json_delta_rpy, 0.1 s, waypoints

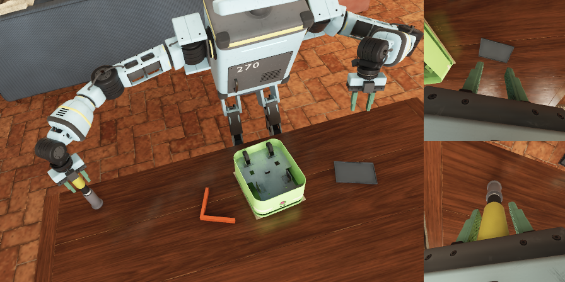R 347 -784 921, 0 0 -100, -49 87 0, 52. L 410 267 1012, 24 -9 -97, 34 94 -1, 40. Base. Camera 1095 -323 1862, -64 5 -77, 23 97 -13

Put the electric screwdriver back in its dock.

{"right": {"position": {"x": -0.5, "y": -0.8, "z": 6.0}}, "left": {"position": {"x": 0.2, "y": 0.0, "z": 0.1}, "rotation": {"roll": -0.2, "pitch": 0.1, "yaw": 0.2}}, "base": {"forward": 0.0, "left": 0.2, "turn_left": 0.0}}
